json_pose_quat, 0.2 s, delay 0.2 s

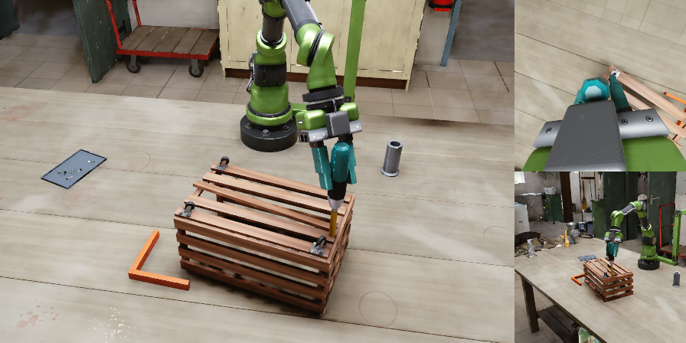R 539 195 283, 44 26 -86, 50 -87 -1, 34. Camera 1207 175 805, -78 -14 -61, -16 99 -1
{"arm": {"position": [0.539, 0.195, 0.283], "rotation": [0.070, -0.933, -0.248, -0.253], "gripper": 0.034}}

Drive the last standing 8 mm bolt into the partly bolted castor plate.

{"arm": {"position": [0.540, 0.195, 0.280], "rotation": [0.068, -0.933, -0.247, -0.253], "gripper": 0.024}}
